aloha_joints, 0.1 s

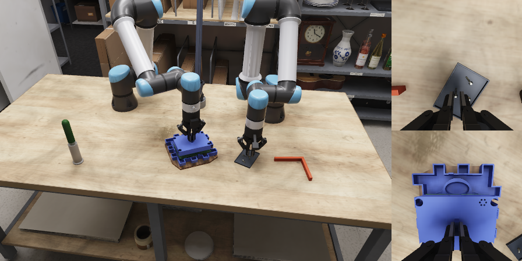R joints 38 20 104 123 90 -169, 430 33 105, 0 0 -100, -45 89 0, 7. L joints -2 2 138 139 90 3, 434 300 51, -1 -1 -100, 9 -100 1, 11. Camera 1449 198 917, -79 -11 -60, -14 99 0
[-0.040, 0.026, 2.404, 2.433, 1.570, 0.051, 0.13, 0.656, 0.347, 1.811, 2.152, 1.577, -2.956, 0.08]

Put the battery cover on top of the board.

[-0.040, 0.026, 2.403, 2.432, 1.571, 0.052, 0.13, 0.657, 0.355, 1.815, 2.164, 1.577, -2.956, 0.00]
